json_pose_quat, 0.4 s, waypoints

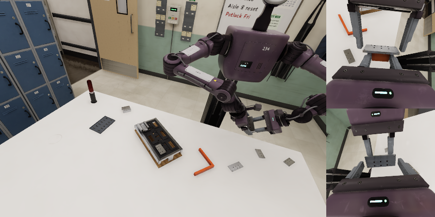R 386 -12 254, -21 73 -65, 93 -5 -35, 100. L 381 15 237, -30 -64 -71, -93 5 36, 49. Base. Camera 993 -454 753, -79 -1 -61, -8 99 9
{"right": {"position": [0.386, -0.012, 0.254], "rotation": [0.384, -0.705, -0.575, -0.162], "gripper": 0.100}, "left": {"position": [0.381, 0.015, 0.237], "rotation": [0.366, 0.680, -0.625, 0.114], "gripper": 0.049}, "base": [0.000, 0.000, 0.000]}

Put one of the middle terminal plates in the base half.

{"right": {"position": [0.386, -0.012, 0.255], "rotation": [0.384, -0.705, -0.574, -0.161], "gripper": 0.076}, "left": {"position": [0.381, 0.014, 0.237], "rotation": [0.367, 0.680, -0.625, 0.115], "gripper": 0.064}}
